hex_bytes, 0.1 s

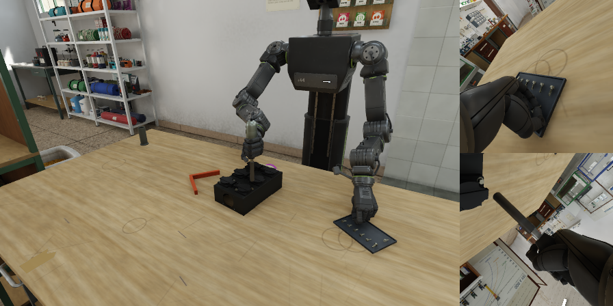R 14 358 757, -77 9 -63, 64 16 -75, 0, tips 31 55 86, 16 29 61, 4 26 63, -7 23 60, -18 22 59. L 372 578 692, -7 100 1, 13 0 99, 0, tips 15 -33 89, 16 -46 90, 6 -37 56, -8 -35 50, -18 -34 45. Base. Camera 577, -2 42 91, 100 5 0

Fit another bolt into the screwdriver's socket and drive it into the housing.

800800800800800800FFF80080080080080080080080080080080080080080080080480C7FA800800800FFF8008008008008008008008008008008008007F97F97F4800800800
